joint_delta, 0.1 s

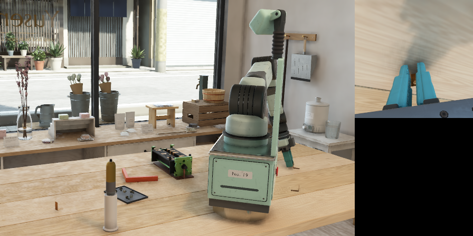R joints 93 71 -9 74 -18 39 110, -154 -586 18, -33 7 -94, -20 -98 0, 13. Camera -153 1513 623, 25 -95 -20, -97 -26 3

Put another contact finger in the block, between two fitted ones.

R495481499512503507498497
